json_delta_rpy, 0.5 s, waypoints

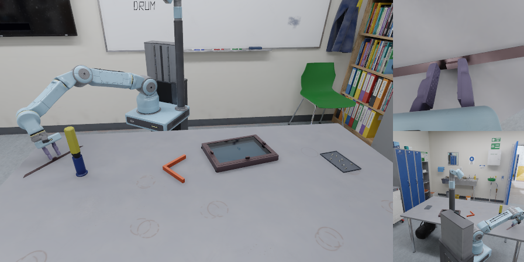R 733 -50 788, 2 43 -90, 100 -5 -1, 28. Base. Camera 1233 964 1414, -78 -40 -48, -45 89 0

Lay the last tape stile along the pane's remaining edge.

{"arm": {"position": {"x": -0.3, "y": -1.0, "z": -8.0}, "rotation": {"roll": 0.4, "pitch": -0.3, "yaw": 0.0}}}
